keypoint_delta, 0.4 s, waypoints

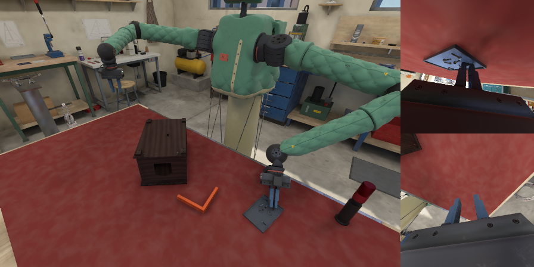R -489 392 1027, 1 100 0, -100 1 -8, 30. L 306 656 452, -13 71 -69, 98 0 -19, 6. Base. Camera 1434, 1 56 83, 100 -1 0

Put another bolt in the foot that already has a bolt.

R500500500500500500500500500 L496488502494500501506499497
